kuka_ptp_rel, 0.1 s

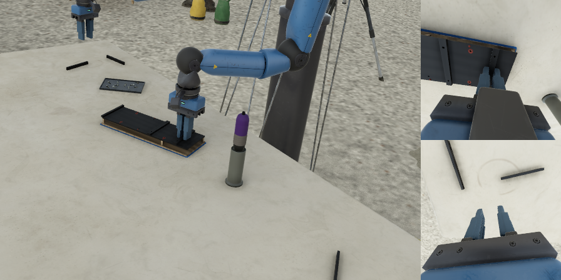R joints 55 31 63 0 -93 20, 383 -656 94, 0 0 -100, 97 26 0, 30. L joints -16 3 93 0 -95 -141, 439 114 39, 1 1 -100, -39 92 1, 10. Torso joints 725. Base. Camera 1216 1148 735, -57 -67 -48, -79 60 9

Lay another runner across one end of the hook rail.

R: PTP_REL {A1 -0.03, A2 0.03, A3 -0.06, A4 -0.02, A5 0.02, A6 0.03}
L: PTP_REL {A1 0.07, A2 0.14, A3 -0.36, A4 0.08, A5 0.05, A6 -0.02}
L: GRIP(0.0)
